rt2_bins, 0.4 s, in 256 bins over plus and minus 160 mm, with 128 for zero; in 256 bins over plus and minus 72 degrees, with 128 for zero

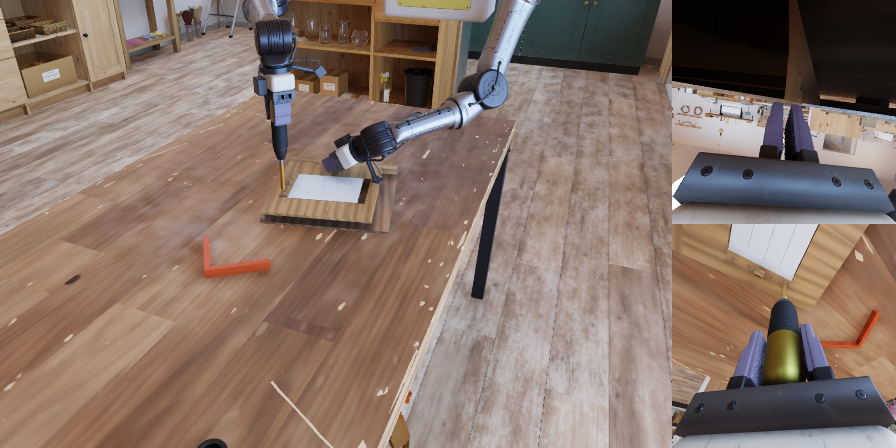R 662 -208 232, 0 1 -100, 66 75 0, 36. L 494 -151 53, -16 -80 -57, 98 -19 0, 7. Base. Camera 1707 355 650, -80 -32 -51, -37 93 0

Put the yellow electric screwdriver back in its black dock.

0 128 128 130 128 128 128 254 128 128 128 128 128 128 232 128 128 128
